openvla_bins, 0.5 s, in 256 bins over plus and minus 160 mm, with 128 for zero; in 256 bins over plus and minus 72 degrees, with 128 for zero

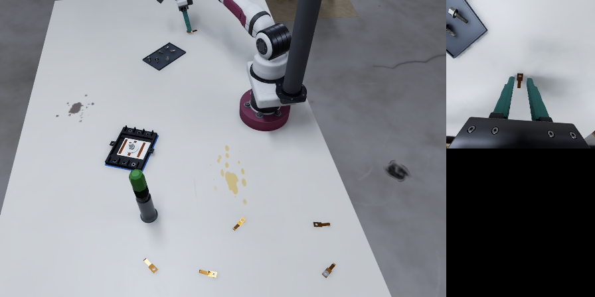R -146 -518 1520, 15 59 80, -20 -77 61, 27. Camera 1661, 1 -62 -78

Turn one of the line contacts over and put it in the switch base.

129 135 136 128 128 128 66
